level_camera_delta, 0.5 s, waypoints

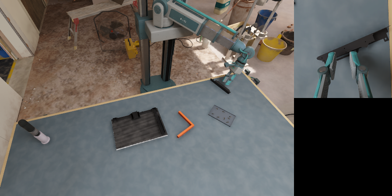R 544 849 790, -33 92 -22, -21 16 96, 26. Base. Camera 909, -2 79 61, 100 3 0

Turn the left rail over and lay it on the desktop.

R511502500515442538496
